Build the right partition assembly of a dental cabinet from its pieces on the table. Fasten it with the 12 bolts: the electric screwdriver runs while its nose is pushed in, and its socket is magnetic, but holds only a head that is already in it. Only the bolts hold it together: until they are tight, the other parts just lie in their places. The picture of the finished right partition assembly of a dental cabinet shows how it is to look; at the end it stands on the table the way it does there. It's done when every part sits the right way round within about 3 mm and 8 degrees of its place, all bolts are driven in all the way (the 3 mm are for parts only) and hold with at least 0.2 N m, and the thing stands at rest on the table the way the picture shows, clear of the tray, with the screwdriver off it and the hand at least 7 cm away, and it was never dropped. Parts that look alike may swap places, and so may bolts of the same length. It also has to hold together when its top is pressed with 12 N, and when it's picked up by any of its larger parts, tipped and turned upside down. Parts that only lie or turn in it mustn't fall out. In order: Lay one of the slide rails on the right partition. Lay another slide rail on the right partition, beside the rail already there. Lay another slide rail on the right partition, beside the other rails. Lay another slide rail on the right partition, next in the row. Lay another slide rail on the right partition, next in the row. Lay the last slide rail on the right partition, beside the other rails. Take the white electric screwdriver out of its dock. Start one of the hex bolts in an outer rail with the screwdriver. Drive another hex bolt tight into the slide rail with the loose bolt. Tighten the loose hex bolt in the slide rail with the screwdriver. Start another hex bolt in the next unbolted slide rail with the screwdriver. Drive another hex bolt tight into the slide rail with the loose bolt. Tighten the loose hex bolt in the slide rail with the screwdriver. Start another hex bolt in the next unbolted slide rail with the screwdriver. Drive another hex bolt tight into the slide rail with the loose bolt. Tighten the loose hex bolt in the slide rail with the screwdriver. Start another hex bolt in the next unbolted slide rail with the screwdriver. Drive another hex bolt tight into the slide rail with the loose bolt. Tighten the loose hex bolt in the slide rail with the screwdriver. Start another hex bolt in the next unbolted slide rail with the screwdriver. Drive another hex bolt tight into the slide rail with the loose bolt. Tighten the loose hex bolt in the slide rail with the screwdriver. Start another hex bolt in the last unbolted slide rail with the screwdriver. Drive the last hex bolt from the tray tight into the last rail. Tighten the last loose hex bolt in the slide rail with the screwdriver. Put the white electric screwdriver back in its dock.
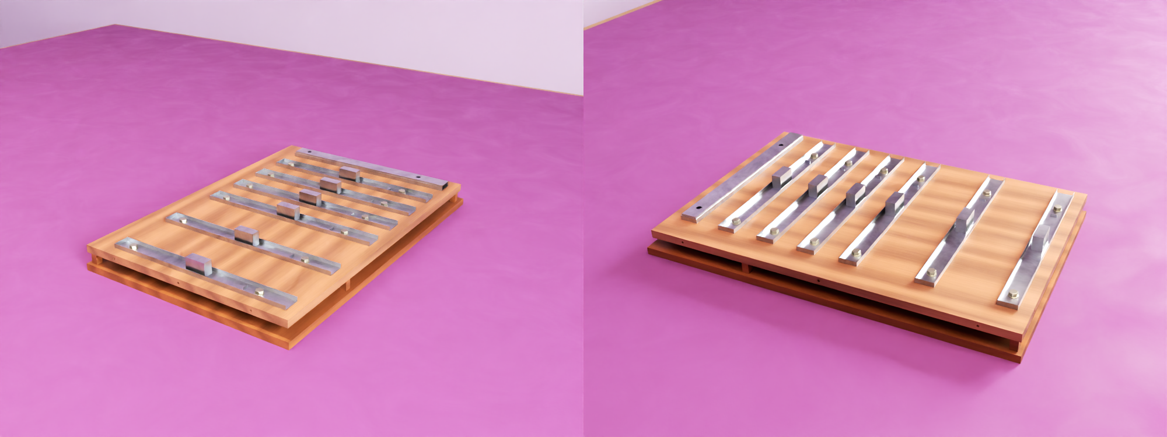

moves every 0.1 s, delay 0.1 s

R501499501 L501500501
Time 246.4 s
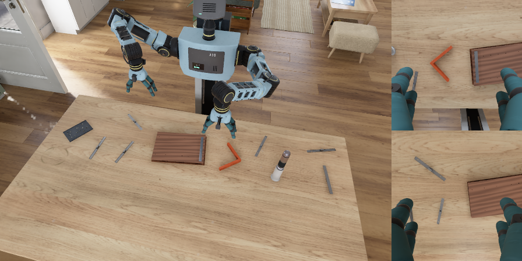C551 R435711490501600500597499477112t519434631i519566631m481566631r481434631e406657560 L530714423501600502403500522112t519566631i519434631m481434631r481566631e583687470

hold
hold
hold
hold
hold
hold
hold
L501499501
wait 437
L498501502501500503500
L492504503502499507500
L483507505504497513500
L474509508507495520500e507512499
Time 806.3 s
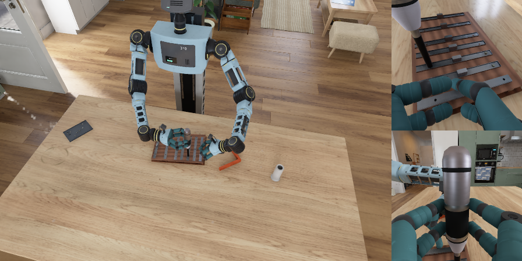C551 R490749438598499478478501402025t518479631i519521630m481521630r481479630e419738524 L508779445426559530538500593000t502499632i519487605m481487606r481513606e568734503

Ri501469484m501469484r501531484
Ri501469484m501469484r501531484
Ri501469484m501469484r501531484
Ri501469485m501469485r501531485
Ri501469485m501469485r501531485
R499500502i501469485m501469485r501531485
Ri501469484m501469484r501531484
R499501502i501469484m501469484r501531484
R499502502i501469485m501469485r501531485
R499503501i501469485m501469485r501531485
R499503501i501469485m501469485r501531485
Ri501469485m501469485r501531485
Ri501469485m501469485r501531485
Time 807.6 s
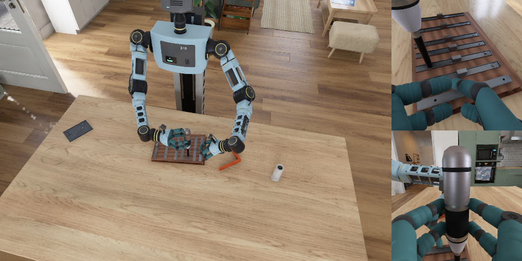C551 R490750438598499478478501402025t518479631i519521630m481521630r481479630e420738524 L508779445426559530538500593000t502499632i519487605m481487606r481513606e568734503

Ri501469485m501469485r501531485
Ri501469485m501469485r501531485
Ri501469485m501469485r501531485
Ri501469485m501469485r501531485
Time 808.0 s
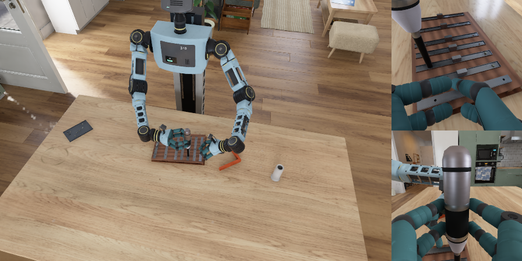C551 R490750438598499478478501402025t518479631i519521630m481521630r481479630e420737524 L508779445426559530538500593000t502499632i519487605m481487606r481513606e568734503

Ri501469485m501469485r501531485
Ri501469485m501469485r501531485
Ri501469485m501469485r501531485
Ri501469485m501469485r501531485
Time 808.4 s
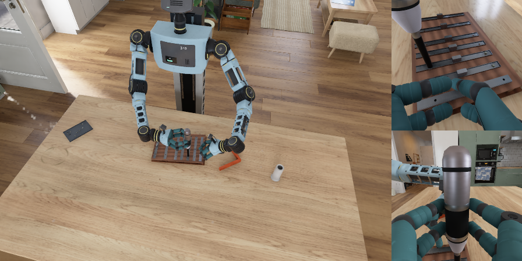C551 R490750438598499478478501402025t518479631i519521630m481521630r481479630e420737524 L508779445426559530538500593000t502499632i519487605m481487606r481513606e568734503

Ri501469485m501469485r501531485
Ri501469485m501469485r501531485
Ri501469485m501469485r501531485
Ri501469485m501469485
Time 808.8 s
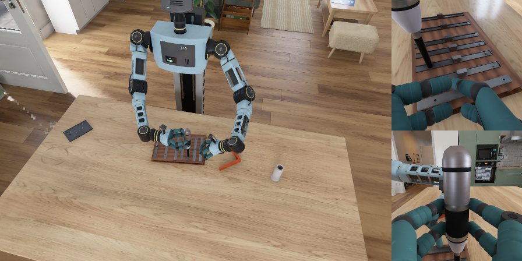C551 R490750438598499478478501402025t518479631i519521630m481521630r481479630e420737524 L508779445426559530538500593000t502499632i519487605m481487606r481513606e568734503

Ri501469485m501469485
Ri501469485m501469485
R499499502i501469485m501469485
R499497502i501469485m501469485
Ri501469485m501469485
Ri501469485m501469485
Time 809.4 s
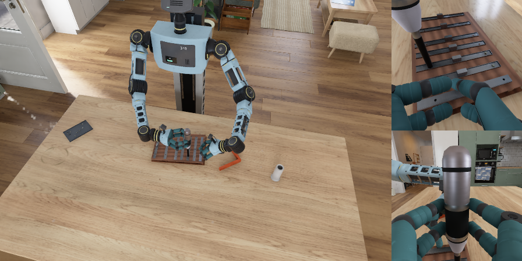C551 R490750438598499478478501402025t518479631i519521630m481521630r481479630e420738524 L508779445426559530538500593000t502499632i519487605m481487606r481513606e568734503

Ri501469485m501469485
Ri501469485m501469485
Ri501469485m501469485
Ri501469485
Ri501469485
Ri501469485
Ri501469485
Ri501469485
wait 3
R499501501
R499502501
hold
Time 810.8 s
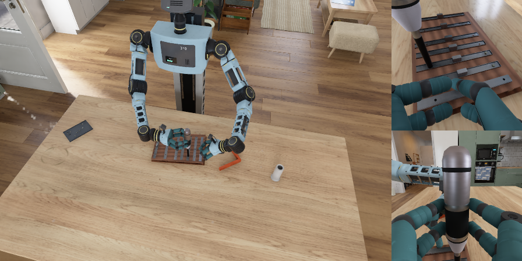C551 R490750438598499478478501402025t518479631i519521630m481521630r481479630e420738524 L508779445426559530538500593000t502499632i519487605m481487606r481513606e568734503

R499502502 L499500501
R499503502
hold
hold
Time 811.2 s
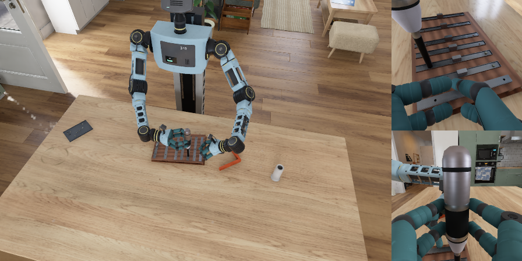C551 R490750438598499478478501402025t518479631i519521630m481521630r481479630e420738524 L508779445426559530538500593000t502499632i519487605m481487606r481513606e568734503

R499503501
hold
hold
hold
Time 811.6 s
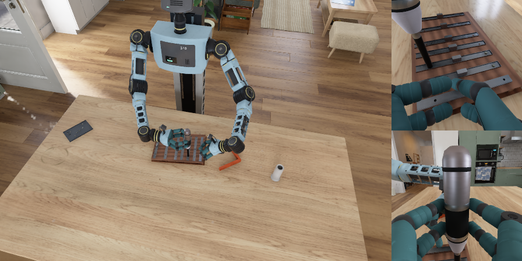C551 R491750438598499478478501402025t518479631i519521630m481521630r481479630e420737524 L508779445426559530538500593000t502499632i519487605m481487606r481513606e568734503

R499503501
hold
R499503502
hold
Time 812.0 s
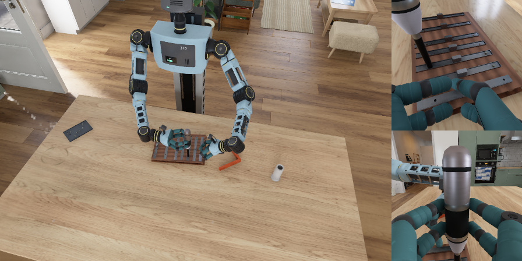C551 R491751438598499478478501402025t518479631i519521630m481521630r481479630e421737524 L508779445426559530538500593000t502499632i519487605m481487606r481513606e568734503

hold
R499503501
hold
R499503501
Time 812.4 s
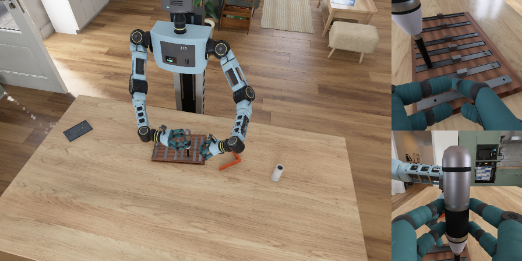C551 R491751438598499478478500402025t518479631i519521630m481521630r481479630e421737524 L508779445426559530538500593000t502499632i519487605m481487606r481513606e568734503

hold
hold
hold
R499503502
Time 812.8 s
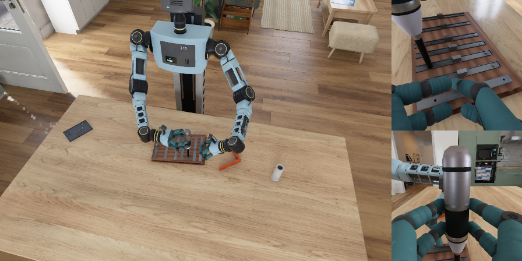C551 R491751438598499478478501402025t518479631i519521630m481521630r481479630e421737523 L508779445426559530538500593000t502499632i519487605m481487606r481513606e568734503

hold
R499504501i500467483m500467483
Rr500529486
R499503501t500518493
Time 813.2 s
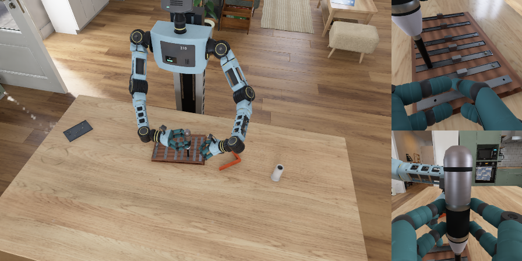C551 R491751439598499478478501402025t518480630i519522631m481522631r481480630e421737523 L508779445426559530538500593000t502499632i519487605m481487606r481513606e568734503

hold
hold
hold
hold
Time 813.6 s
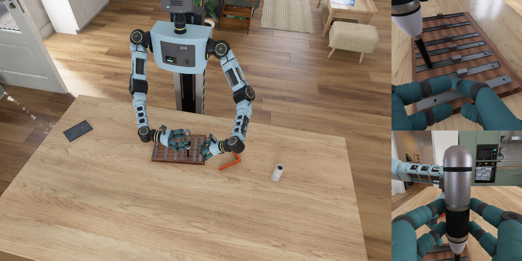C551 R491751438598499478478501402025t518480630i519522631m481521631r481480630e421737523 L508779445426559530538500593000t502499632i519487605m481487606r481513606e568734502

hold
hold
Re528506505
hold
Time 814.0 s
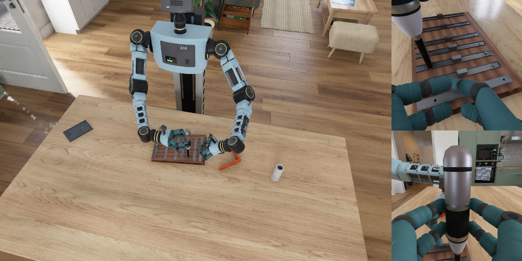C551 R491751438598499478478500402025t518480630i519522631m481521631r481480630e421737523 L508779445426559530538500593000t502499632i519487605m481487606r481513606e568734502

Rm500468484
hold
hold
R499500501m500466483
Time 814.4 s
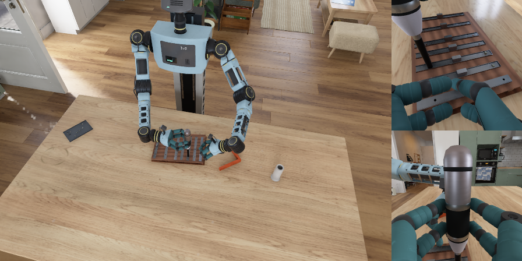C551 R491751439598499479479501402025t518480630i519522631m481522631r481480630e428739525 L508779445426559530538500593000t502499632i519487605m481487606r481513606e568734503

R498499502499501500500m500467483
R497498506496501498500
R494498510493500496500
R491500515489500494500
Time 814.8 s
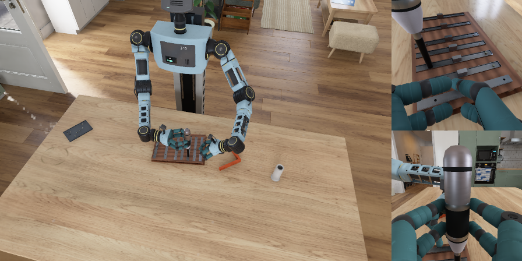C551 R490750439597497478478499403025t518480630i519522631m481521631r481480630e428740526 L508779445426559530538500593000t502499632i519487605m481487606r481513606e568734502

R490502518486500493500
R489503520485500492500
R489504520484500492500
R489505520484500492500
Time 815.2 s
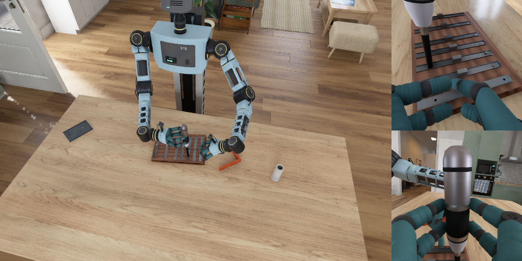C551 R487751445597486479477486404025t518480630i519522631m481521631r481480630e427745530 L508779444426559530538500593000t502499632i519487605m481487606r481513606e568734503

R490506520485500492500
R491505518486500492500
R492502515489500494500
R494496511493500496500
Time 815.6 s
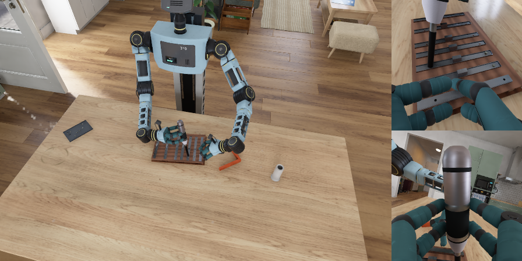C551 R484753451595474482475472407025t518480630i519521630m481521631r481480630e428748534 L508779444426559530538500593000t502499632i519487605m481487606r481513606e568734503

R496489508
R497483507
R498482506
R498486505
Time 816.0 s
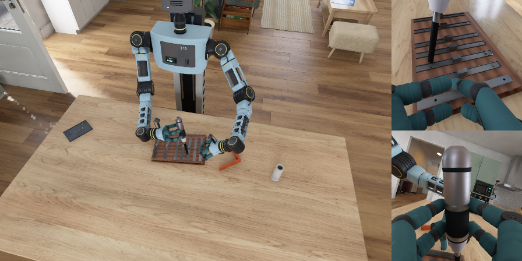C551 R482750453594472483474469409025t518480630i519521630m481521631r481480630e428750536 L508779444426559530538500593000t502499632i519487605m481487606r481513606e568734503

hold
hold
hold
hold
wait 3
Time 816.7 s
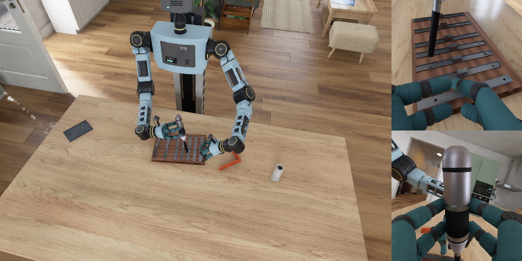C551 R482747454594471483474469408025t518480630i519521630m481521631r481480630e428751538 L508779444426559530538500593000t502499632i519487605m481487606r481513606e568734503

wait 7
Rt501519493
hold
Rr500530486
Rt500519493
hold
hold
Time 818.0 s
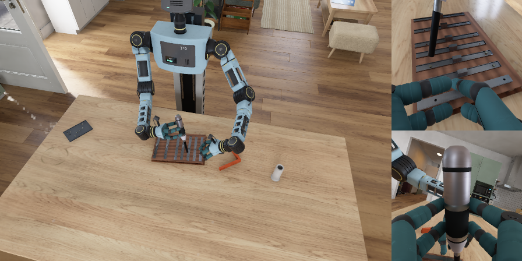C551 R482747454594471483474469408025t519479630i519521630m481521630r481479630e428751538 L508779444426559530538500593000t502499632i519487605m481487606r481513606e568734503

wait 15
Rr500531485
hold
hold
hold
hold
hold
R500496502 L500497502
R501493502501499501500 L500492502
R502489504503497503500 L500488504
R505487509507494505500 L500488510
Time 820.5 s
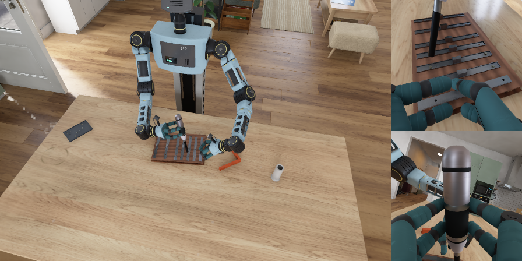C551 R483746454595472484475469408025t518479631i519521630m481521630r481479630e428751538 L508778445426559530538500593000t502499632i519487605m481487606r481513606e568734503

R509486516511492508500 L501490522
R513486524513490510500 L502492538
R516487531515488511500 L503492552
R518488534516487511500 L505493562500500501500
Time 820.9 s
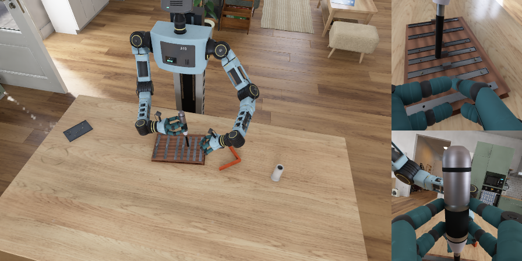C551 R486742459598483490487479403025t518479631i519521630m481521630r481479630e426753540 L509775452426560530537500593000t502499632i519487605m481487606r481513606e574735508

R517491532516488511500 L505494562500500501500
R515494523514489509500 L504496554e535483534
R510497514510492507500 L502497541
R505498507506495504500
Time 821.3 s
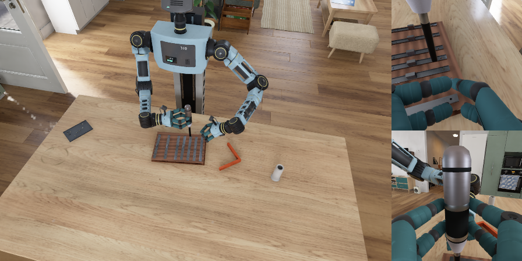C551 R492740468600496501501496400025t518479631i519521630m481521630r481479630e425754542 L510773471425560529537501593000t502499632i519487605m481487606r481513606e589732522

R502499503 L500499511
hold
hold
hold
hold
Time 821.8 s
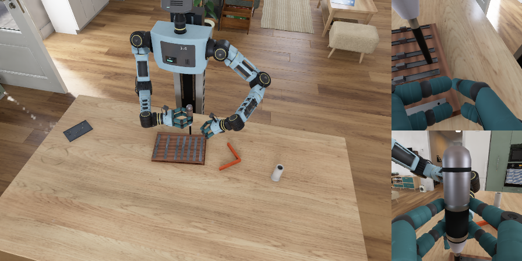C551 R493740469600499504504500400025t518479631i519521630m481521630r481479630e424753541 L511773475425559530537500593000t502499632i519487605m481487606r481513606e592729525

hold
hold
hold
hold
L499499502
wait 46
R499503501
R498511500
R498516500
R498516501
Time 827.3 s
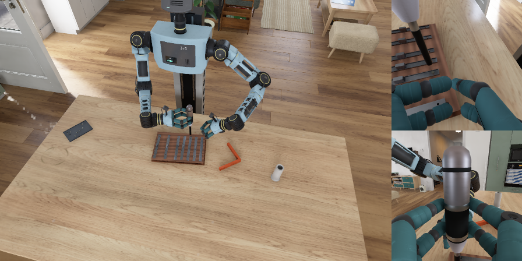C551 R493742469600499504504500400025t518479631i519521630m481521630r481479630e424753541 L511773475425559530537500593000t502499632i519487605m481487606r481513606e592729525

R499512502
R499508502
R499504502
R499503501
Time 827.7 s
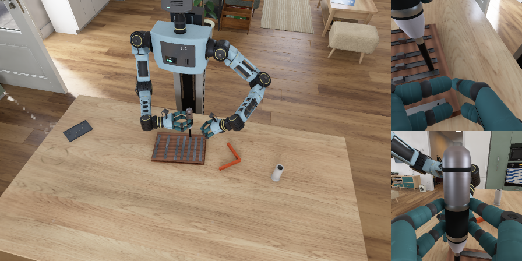C551 R493747469600498504504500400025t518479631i519521630m481521630r481479630e425754542 L511773475425559530537500593000t502499632i519487605m481487606r481513606e592729525

R499502501
R500502501
R500501501
hold
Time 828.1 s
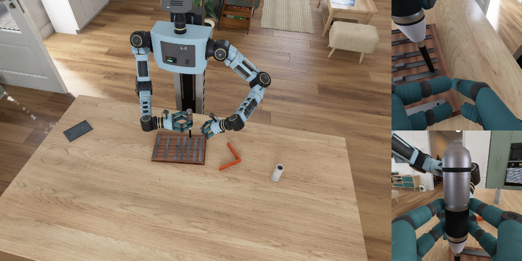C551 R493748469600499504504500400025t518479631i519521630m481521630r481479630e425754542 L511773475425559530537500593000t502499632i519487605m481487606r481513606e592729525

hold
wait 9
R499500501
R499502501
R499502502
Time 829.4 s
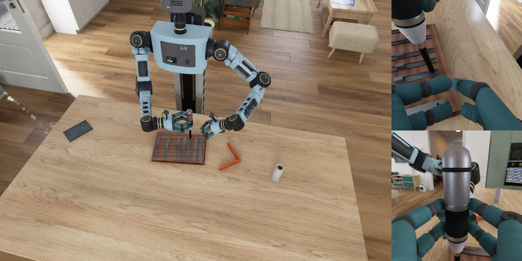C551 R493748468600499504504500400025t518479631i519521630m481521630r481479630e425753541 L511773475425559530537500593000t502499632i519487605m481487606r481513606e592729525

R499502502
hold
R499501501
R499502501
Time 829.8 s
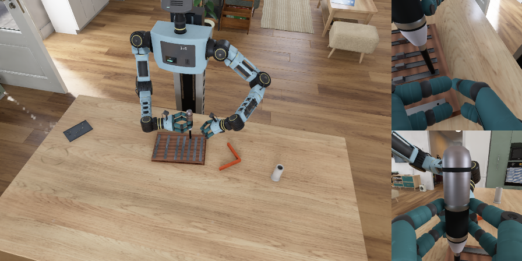C551 R493749469600498504504500400025t518479631i519521630m481521630r481479630e425754542 L511773475425559530537500593000t502499632i519487605m481487606r481513606e592729525

hold
R499503501
hold
R500502501
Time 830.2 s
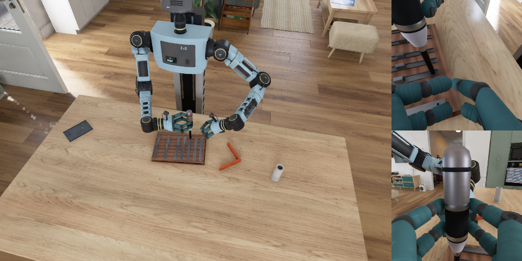C551 R493750469600498504504500400025t519479631i519521630m481521630r481479630e425753541 L511773475425559530537500593000t502499632i519487605m481487606r481513606e592729525

R500502501
hold
R499502501
R499503501
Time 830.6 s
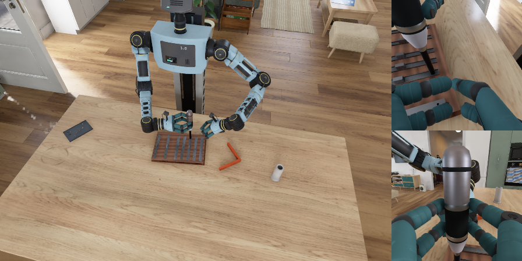C551 R493750469600498504504500400025t519479631i519521630m481521630r481479630e425753541 L511773475425559530537500593000t502499632i519487605m481487606r481513606e592729525

hold
Rt500519494
hold
hold
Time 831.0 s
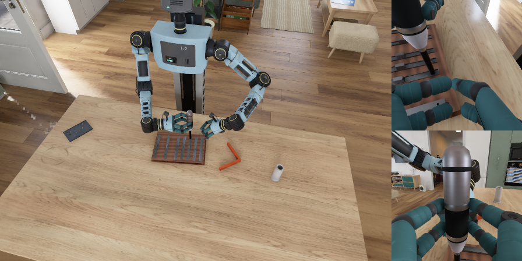C551 R493751469600498504504500400025t519479631i519521630m481521630r481479630e425753541 L511773475425559530537500593000t502499632i519487605m481487606r481513606e592729525

R499502501t500519493i501468483m501468484r501531485
R499503501i501468483m501468484r501531485
Rm501468484r501531485
hold
